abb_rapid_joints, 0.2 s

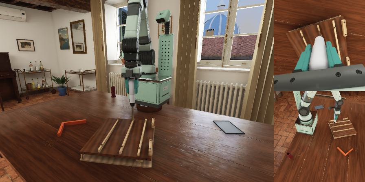R joints -15 21 6 129 -3 31 2, 332 89 220, -3 0 -100, -35 94 1, 34. Camera 928 534 406, -80 -55 -24, -57 82 -1
MoveAbsJ [-14.5,21.4,5.7,129.3,-2.9,31.0,2.1], vmax, fine, tool0;
g_MoveTo 34.0;

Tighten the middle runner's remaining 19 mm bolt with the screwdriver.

MoveAbsJ [-14.9,21.6,5.3,129.6,-3.2,30.3,2.8], vmax, fine, tool0;
g_MoveTo 0.1;
